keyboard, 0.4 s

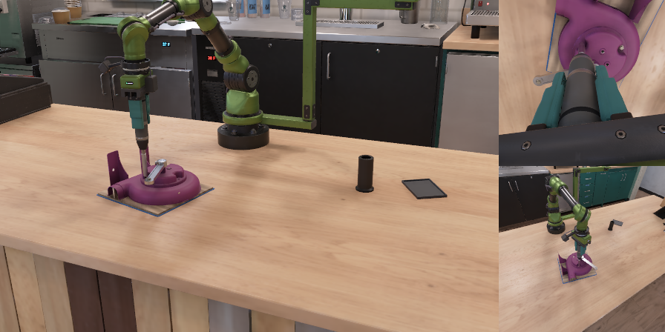R -279 408 1403, 0 100 0, 20 0 98, 33. Camera 614, -1 36 93, 100 2 0

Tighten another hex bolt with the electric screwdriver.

> f11 x33
